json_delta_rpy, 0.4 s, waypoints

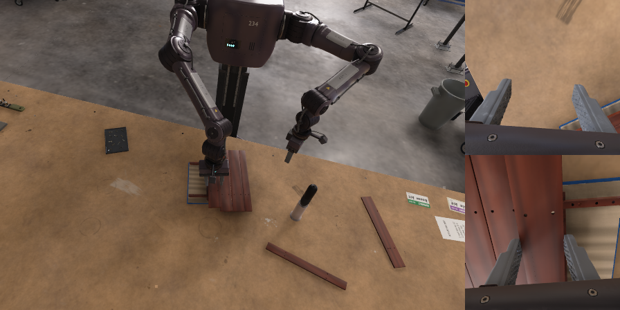R 586 -47 72, -1 8 -100, 10 -99 -8, 47. L 457 262 143, 1 0 -100, 87 -50 0, 68. Base. Camera 1233 -70 1038, -63 7 -77, -4 99 12

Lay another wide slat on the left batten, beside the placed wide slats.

{"right": {"position": {"x": -1.3, "y": -1.0, "z": -12.2}, "rotation": {"roll": -0.1, "pitch": -0.2, "yaw": 0.3}, "grip": 0.36}, "left": {"position": {"x": -1.0, "y": -1.0, "z": -1.7}, "rotation": {"roll": -0.1, "pitch": 0.1, "yaw": 0.0}}, "base": {"forward": 0.0, "left": 0.1, "turn_left": 0.0}}
